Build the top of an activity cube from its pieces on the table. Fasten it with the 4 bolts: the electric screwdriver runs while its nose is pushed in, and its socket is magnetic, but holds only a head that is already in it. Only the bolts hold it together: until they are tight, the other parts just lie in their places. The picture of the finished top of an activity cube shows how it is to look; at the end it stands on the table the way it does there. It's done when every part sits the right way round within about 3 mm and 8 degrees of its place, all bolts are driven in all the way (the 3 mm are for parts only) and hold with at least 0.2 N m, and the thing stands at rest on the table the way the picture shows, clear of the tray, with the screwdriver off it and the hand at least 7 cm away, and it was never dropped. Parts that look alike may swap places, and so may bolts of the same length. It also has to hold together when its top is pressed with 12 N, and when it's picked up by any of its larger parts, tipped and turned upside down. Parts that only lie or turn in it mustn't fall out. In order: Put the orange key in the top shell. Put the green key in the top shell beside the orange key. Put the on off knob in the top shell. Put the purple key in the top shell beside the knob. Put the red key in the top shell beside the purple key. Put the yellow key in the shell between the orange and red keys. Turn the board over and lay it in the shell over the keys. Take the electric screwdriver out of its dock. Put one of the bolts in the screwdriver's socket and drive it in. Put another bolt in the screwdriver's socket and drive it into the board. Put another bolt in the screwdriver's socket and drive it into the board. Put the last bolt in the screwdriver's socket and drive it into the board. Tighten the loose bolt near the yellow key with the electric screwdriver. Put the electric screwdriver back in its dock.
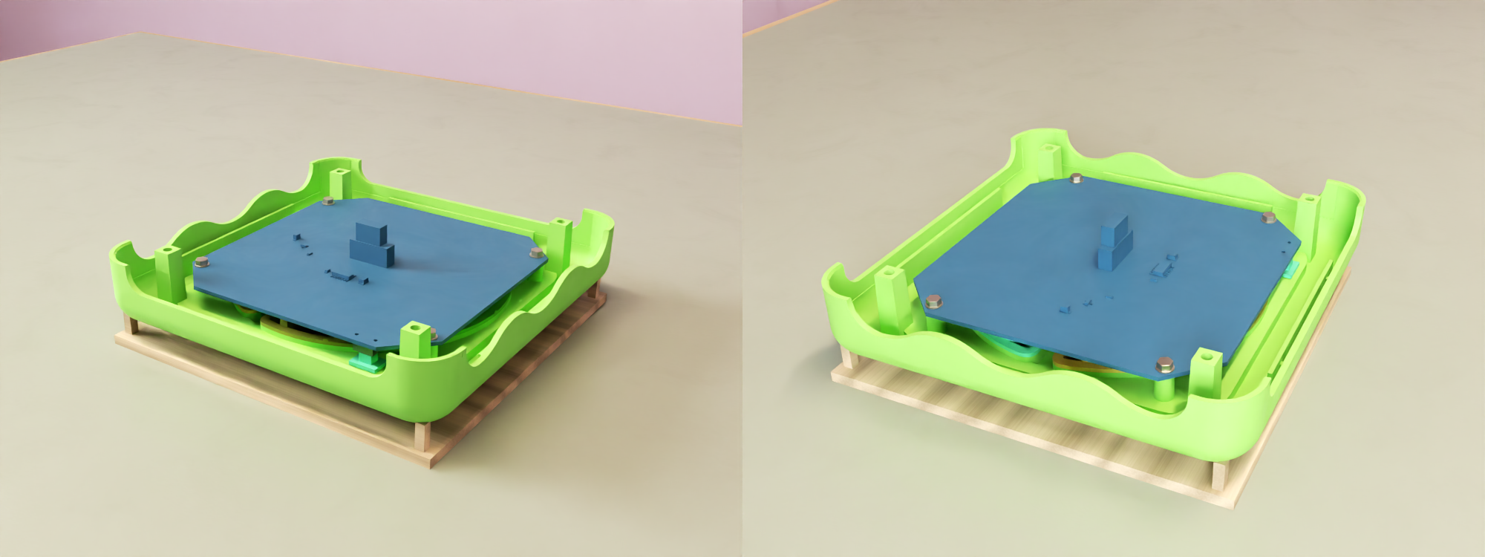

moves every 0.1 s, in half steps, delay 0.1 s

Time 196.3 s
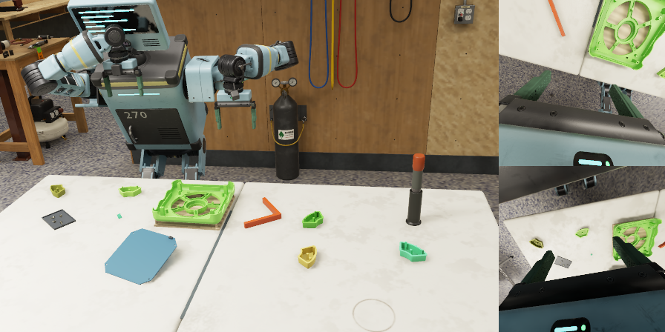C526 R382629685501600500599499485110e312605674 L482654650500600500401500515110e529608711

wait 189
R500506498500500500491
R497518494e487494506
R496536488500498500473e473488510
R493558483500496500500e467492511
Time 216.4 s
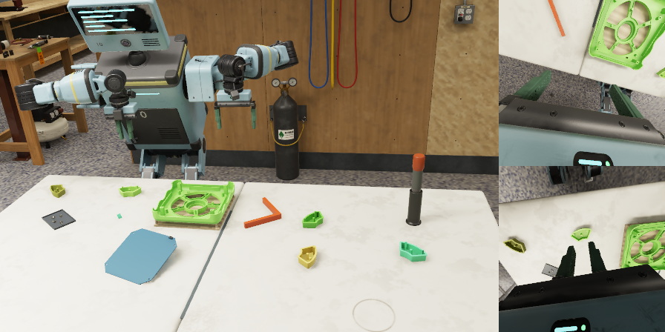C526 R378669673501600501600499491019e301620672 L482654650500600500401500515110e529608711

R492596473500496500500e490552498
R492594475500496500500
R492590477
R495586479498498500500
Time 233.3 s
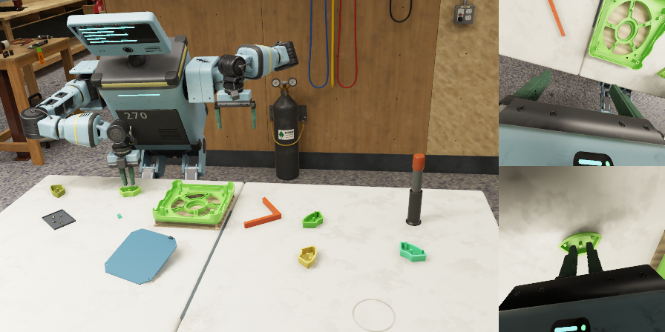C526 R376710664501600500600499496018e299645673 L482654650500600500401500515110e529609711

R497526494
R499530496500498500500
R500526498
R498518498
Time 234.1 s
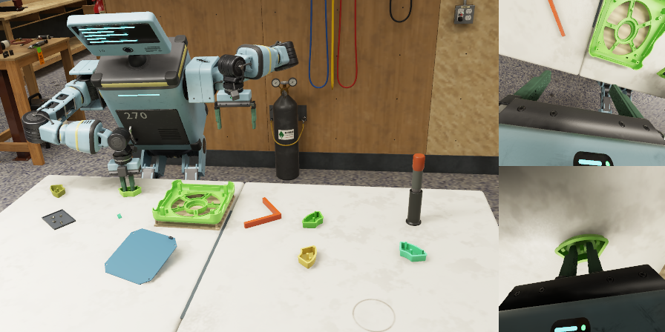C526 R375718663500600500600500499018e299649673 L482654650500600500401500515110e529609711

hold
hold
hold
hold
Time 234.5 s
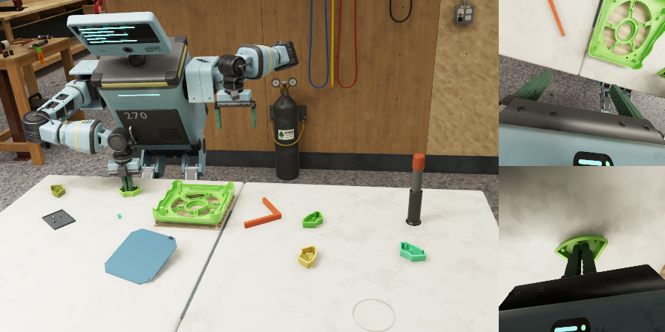C526 R375718663500600500600500499005e299649673 L482654650500600500401500515110e529609711

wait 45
R500490500
R500476500
R500464498500502500500e500474498
R499458496500508500500
R501456492500522500500
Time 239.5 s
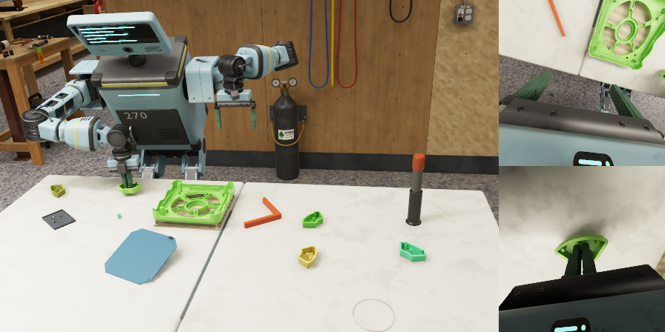C526 R375713663500600500600500499005e299646673 L482654650500600500401500515110e529608711

R500460488500540500500
R500464484500554500500
R499468482500562500500
R499474482500564500500
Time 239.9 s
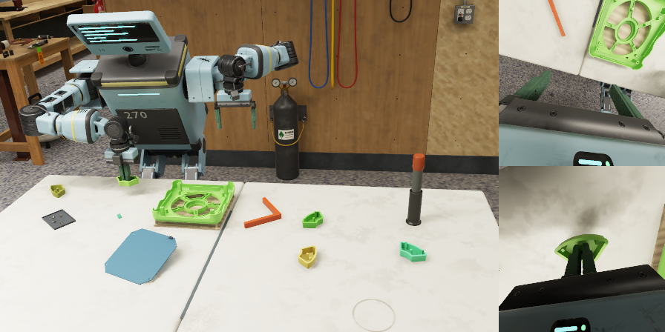C526 R375704661500600500596500472005e299642672 L482654650500600500401500515110e529608711

R499478482500566500500
R500480484500566500500
R500480484500566500500
R499480482500566500500e502486498
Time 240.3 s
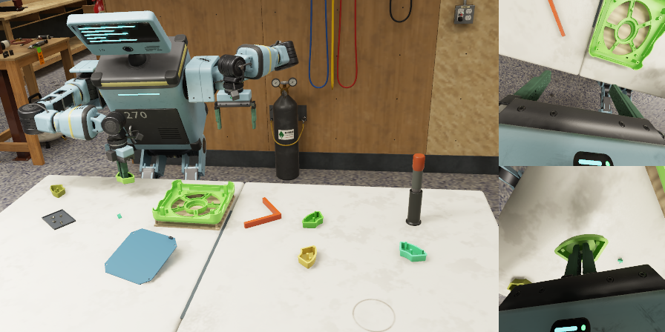C526 R375699657500600500571500430005e299641672 L482654650500600500401500515110e529608711

R499482482500566500500
R499482482498568500500
R499482482498568500500
R499482482500566500500
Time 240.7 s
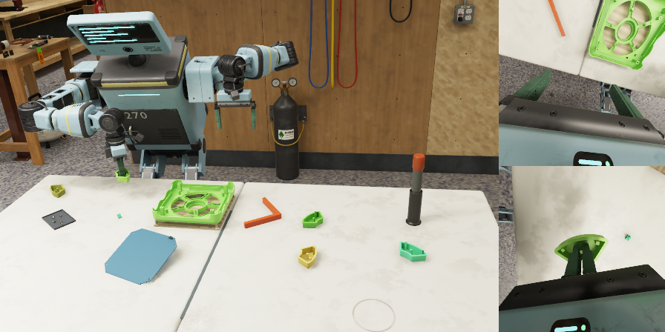C526 R374695653500600500529500404005e299639672 L482654650500600500401500515110e529608711

R499484482500566500500
R501486482500566500500
R501484484500564498500
R500486486500558500500
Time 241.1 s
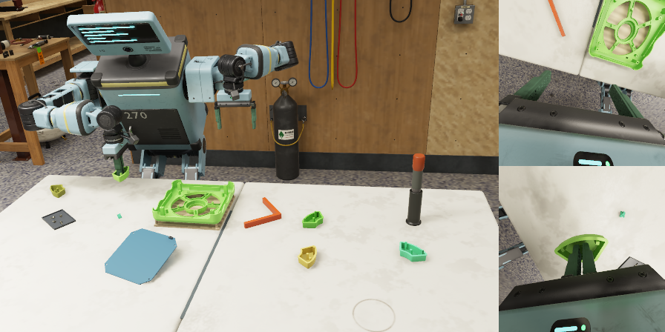C526 R374692649500600500479500402005e300637671 L482654650500600500401500515110e529608711

R498488488500548500500
R498492490500534500500
R499496494498524500500
R502498498500514500500
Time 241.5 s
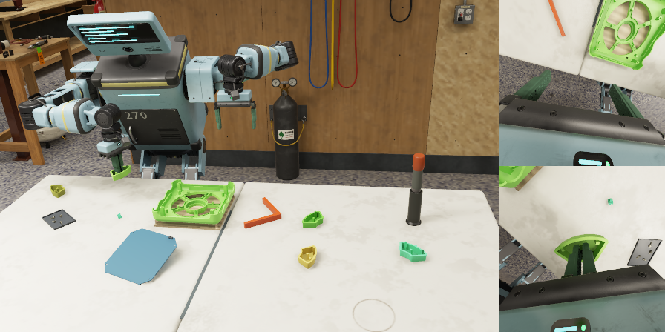C526 R374689646501600500446501416005e301637671 L482654650500600500401500515110e529608711

hold
R500500500500500500500
hold
hold
hold
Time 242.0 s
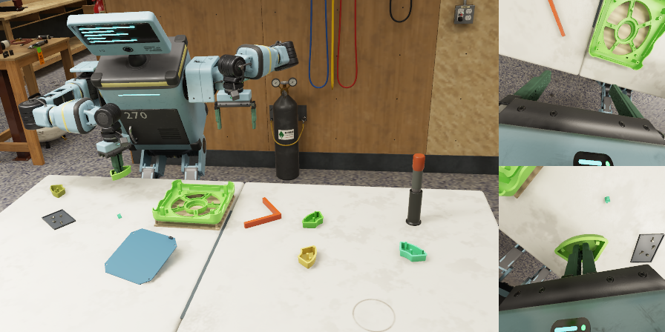C526 R374689646500600500441500419005e301636671 L482654650500600500401500515110e529608711

hold
B501503500
B502508500
R502500498 B503513500
B504517500
B504521500
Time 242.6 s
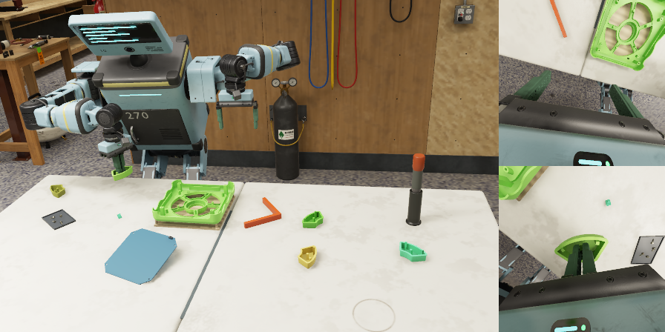C526 R377689645501600500441500419005e304636670 L485654649500600500401500515110e531608710

B505525500
B506529500
B507532500
B508534499
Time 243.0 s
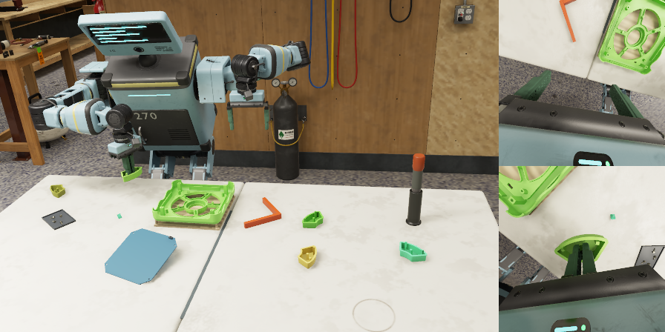C526 R385689642501600500441500419005e314636666 L493654646500600500401500515110e542608706

B508535499
B508537500
B508538500
B508537500
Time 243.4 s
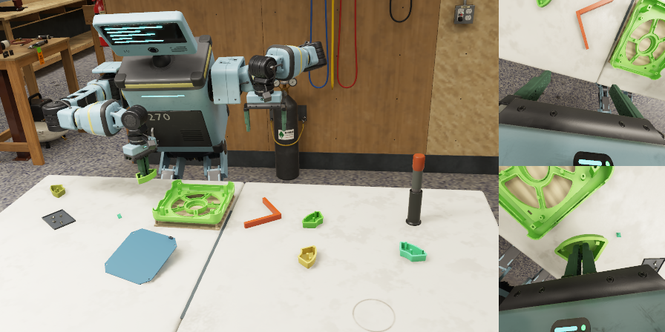C526 R401689635500600500441500419005e328636661 L509654639500600500401500515110e556608700

B508536500
B508535500
B508534499
B507531499
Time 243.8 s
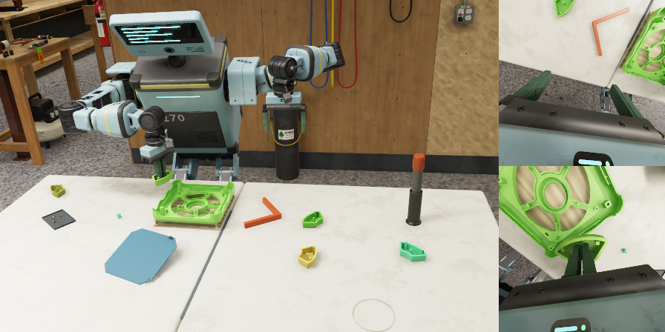C526 R417689629500600500441500419005e343636655 L524654633500600500401500515110e571608694

B506528500
B505524500
B505520500
B504516500
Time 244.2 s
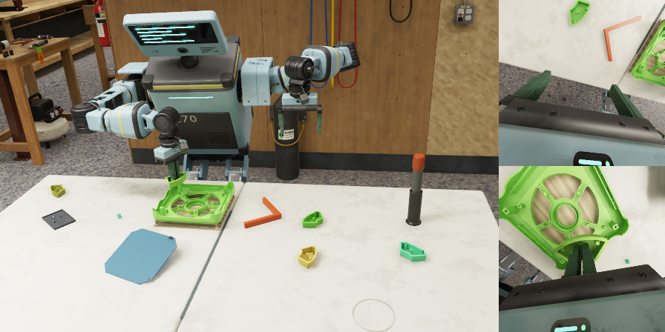C526 R428689625500600500441500419005e355636650 L536654628500600500401500516110e583608689

B503512500
B501507500
hold
hold
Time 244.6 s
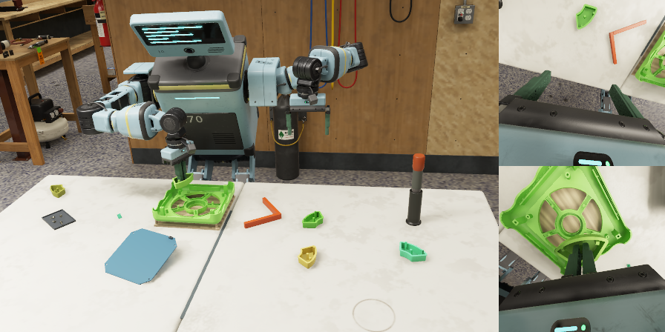C526 R434689623500600500441500419005e360636648 L542655626500600500401500516110e588608687

hold
hold
hold
hold
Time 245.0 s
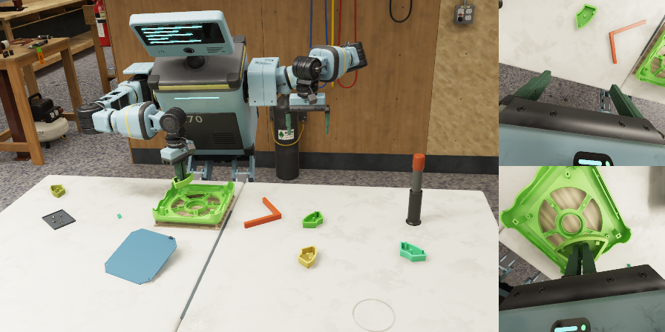C526 R433689623500600500441500419005e360636648 L541654627500600500401500516110e588608687

hold
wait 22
R500500498500504500500
R499502496500514500500
R501506494500526500500
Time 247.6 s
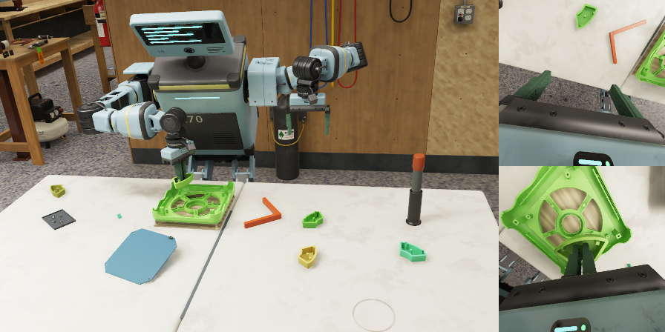C526 R433689623500600500440500420005e360636648 L541654627500600500401500516110e588608687

R502508489500542500500
R501510484500554500500
R501514482500560500500
R501516482500562500500
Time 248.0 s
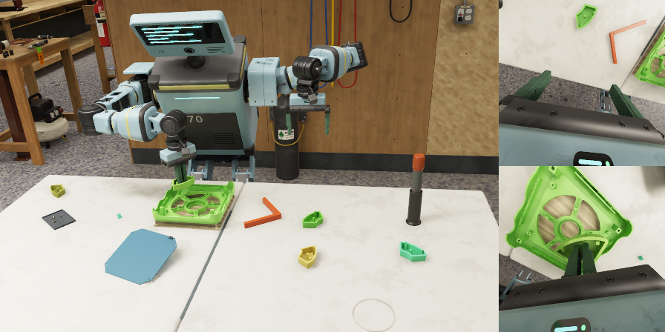C526 R434690620501600500419501441005e361638648 L541654627500600500401500516110e588608687

R501516484500564500500
R501516484500564500500
R501516482500564500500
R501518482500564502500
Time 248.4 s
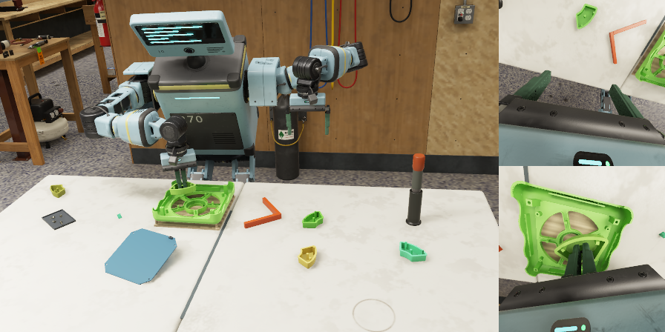C526 R434694617501600501401501484005e363640648 L541654627500600500401500516110e588608687

R501520482500564502500
R501522484498558500500
R499522484498552500500
R500524488500540500500
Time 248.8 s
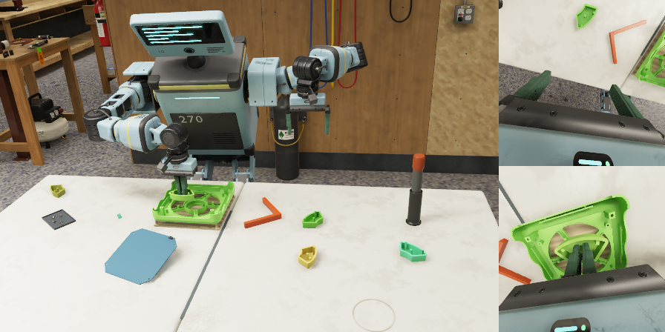C526 R434697613500600501403500526005e365643647 L541654626500600500401500516110e588608687

R501530494500524500500
R500532500500512500500
R500526500
R500518500
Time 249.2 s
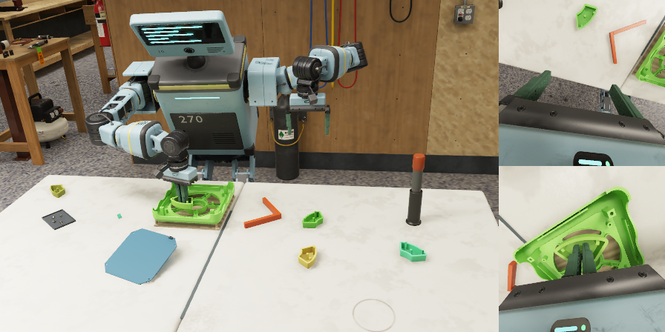C526 R434704611500600501413500550005e366646647 L541654626500600500401500516110e588608687

hold
R500502502
hold
hold
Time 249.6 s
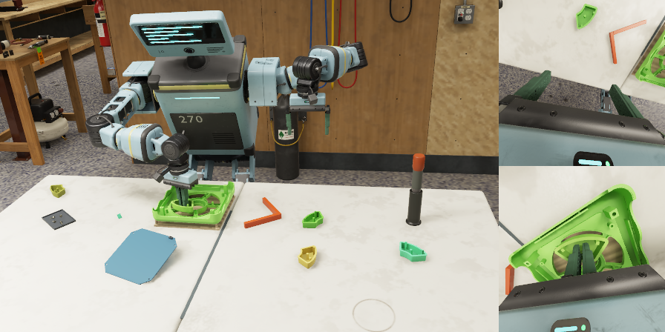C526 R434707611500600501413500550005e366648647 L541654626500600500401500516110e588608687

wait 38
R500502500
R500504498
R500508498500502500500
R498510500
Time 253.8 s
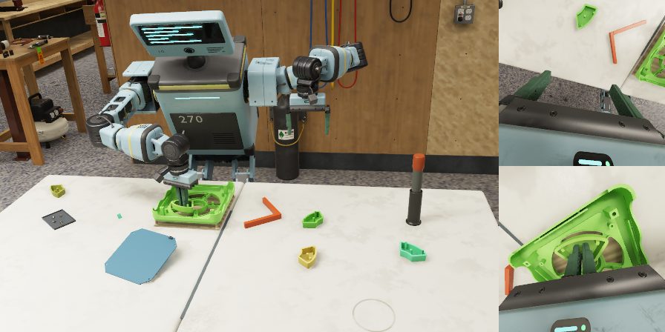C526 R434707611500600501413500550005e366648647 L541654627500600500401500516110e588608687

R498512502
R500512502
R500510502
R500510500
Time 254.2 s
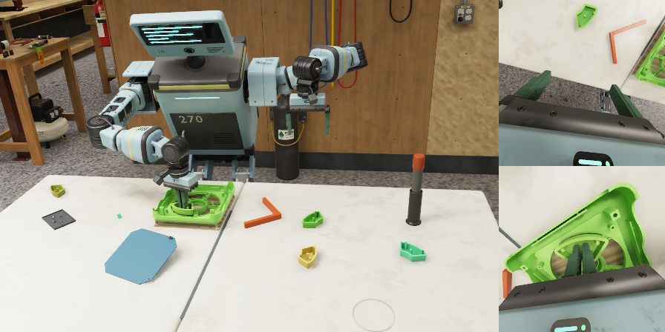C526 R434709611500600501414500551005e366649648 L541654627500600500401500516110e588608687

R500510500
R500510500
R500508498
R500508498e502496500
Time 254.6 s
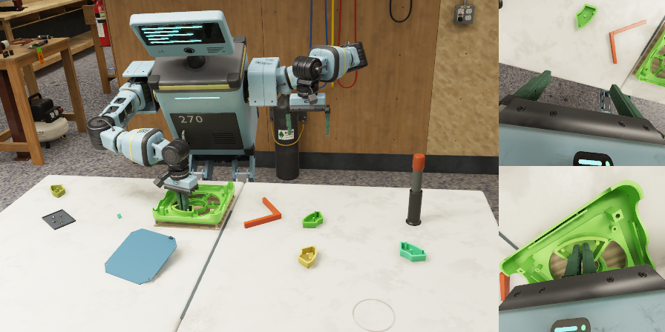C526 R434712611500600501414500551005e366650648 L541654627500600500401500516110e588608687

R500510500
R498510500
R498512500
R498510500
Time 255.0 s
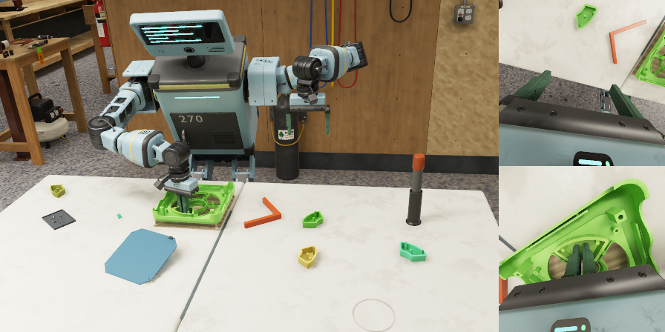C526 R434714611500600501414500551005e366650648 L541654627500600500401500516110e588608687

R498510500
hold
hold
hold
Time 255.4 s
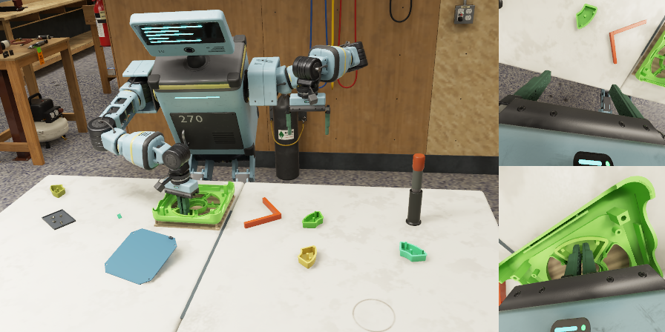C526 R434715611500600500414500551005e366651648 L541654627500600500401500516110e588608687

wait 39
R498502500500500500514
R498502500500500500511
hold
hold
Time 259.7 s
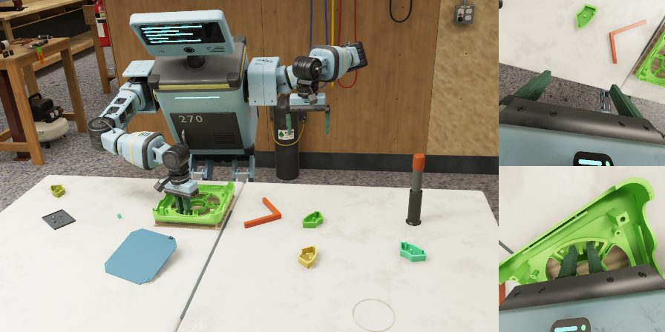C526 R434716611500600500414500551016e366651648 L541654626500600500401500516110e588608687

hold
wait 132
L504502499500502500500
L508504497500504502500
L514506496499508504500e505512507
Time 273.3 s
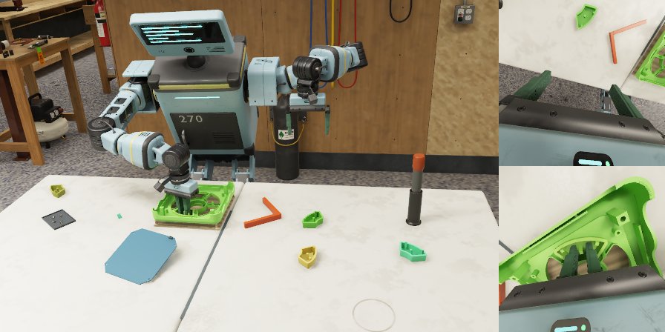C526 R434715611501600500414500551016e366651648 L542655626500600500401500516110e588609687

L515508496499510504500
L519510495499514504500e507518509
L521514493499516504500e508520511
L523518492497518507500e508524511
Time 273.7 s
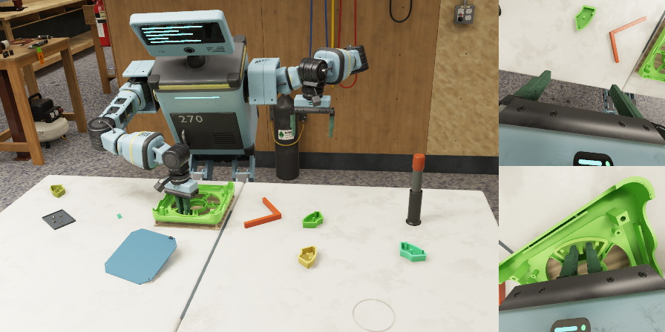C526 R434715611501600500414500551016e366651648 L545656625497600499403497524110e590612689

L525522492497522507500e510530511
L524524488497526507500e509532507
L522530486497530507500e509536503
L520534487495532507500
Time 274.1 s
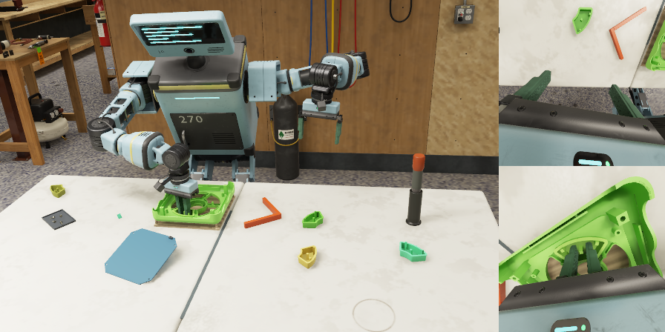C526 R434715611501600500414500551016e366651648 L550661623492600498408493539110e592618691

L516536485495536507500e506540499
L511538482495540507500e503544491
L507542479495542507500
L501542478493544507500
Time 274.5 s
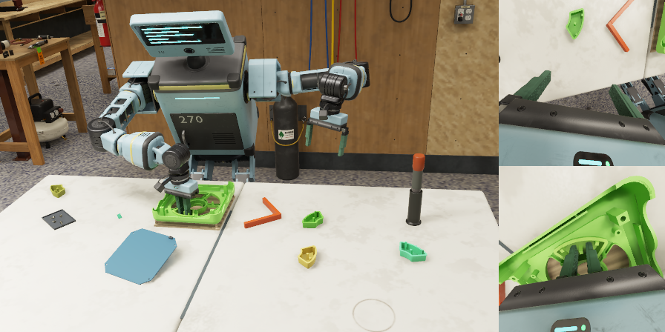C526 R434716611501600500414500551016e366652648 L554669620485599498423490563110e593627690

L496542476493548505500e497542478
L490542473492550503500e493544471
Re502498500 L485542470492552503500e491534467
L481540469492554501500
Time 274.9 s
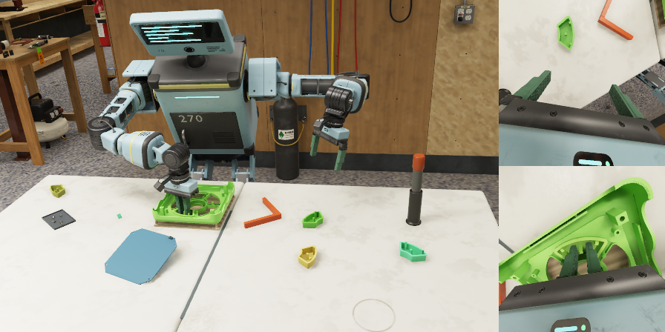C526 R434715611500600500414500551016e366650648 L553677615481598499450491586110e592636686

L476532465490564500500e485522458
L476522463488562498500e485508458
L475530468491556497500e484508460
L477524469493552495500e484510460
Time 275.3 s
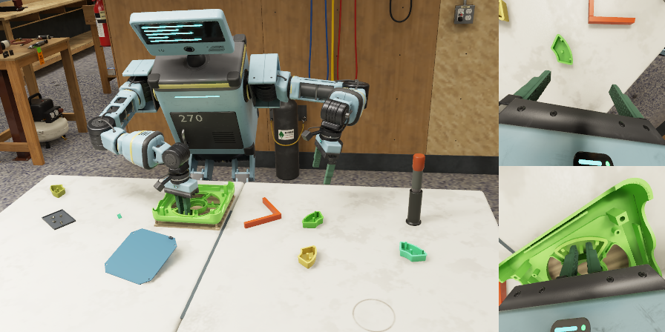C526 R434715611501600500414501551016e366651648 L549685608481598501489497599110e589641678

L481516469491552493500e482500462
L481516471493550491500e482498464
L483510470493546491500
L486508474494542491500e483492468
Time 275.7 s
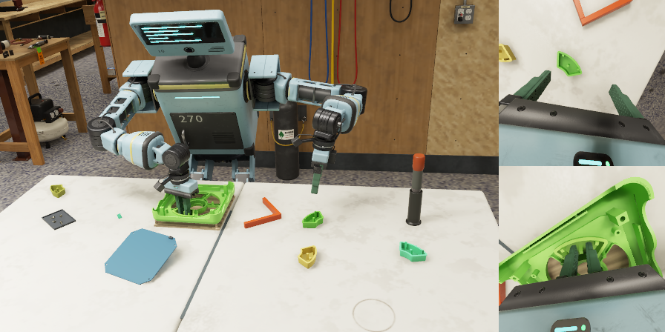C526 R434715611501600500414500551016e366651648 L544689601486599502528502596110e585642669

L490502475494538491500
L492500477494534491500e486484476
L495502481496532490500
L497496482497526492500e489486483
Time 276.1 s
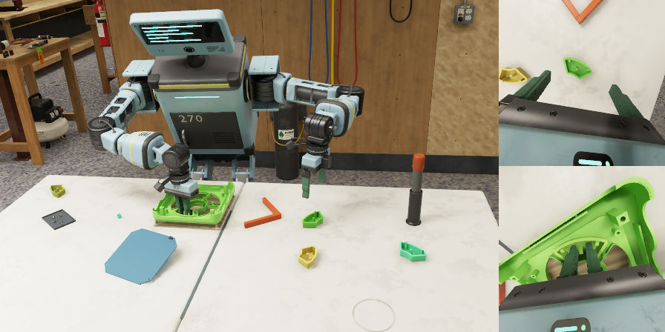C526 R434715611500600500414500551016e366651648 L541691596493600502555502584110e582640663

L496498486497520494500
L498496488497514494500
L499500494499510496500e497492492
L499498496500506498500
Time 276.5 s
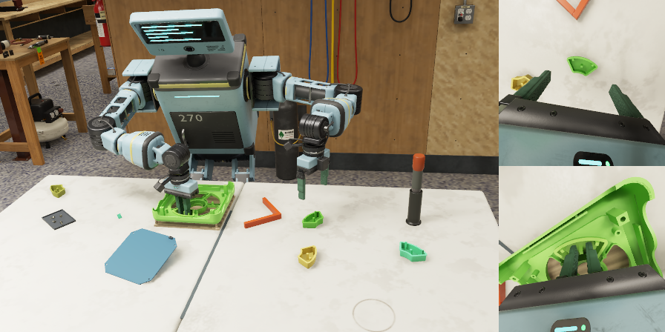C526 R434716611500600500414500551016e366651648 L541690593499600500568501573110e579638659

hold
hold
hold
hold
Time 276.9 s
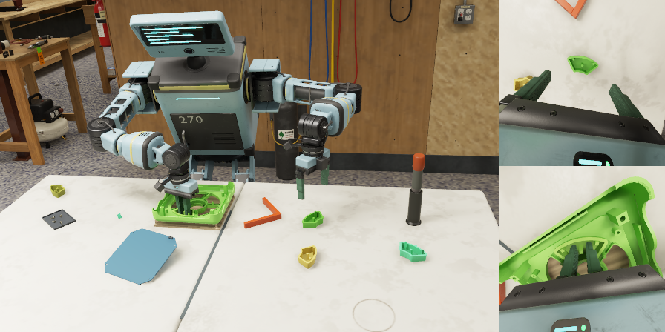C526 R434715611501600500414500551016e366651648 L541690592500600500570500572110e579637659

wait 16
R500496500 L500502500500500500471
R500484500 L500510500
R500468498 L500522500500500500460
R490450502 L502538498500500500460
